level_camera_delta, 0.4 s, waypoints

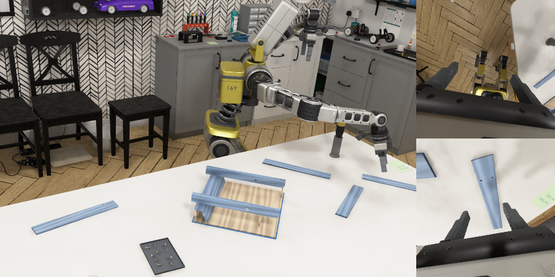R 802 859 1684, 32 94 -12, 36 0 93, 70. L 541 574 2295, 0 100 0, 3 0 -100, 110. Base. Camera 944, 3 42 90, 100 -7 0

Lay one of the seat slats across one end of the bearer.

R500504500500500500500 L500500500
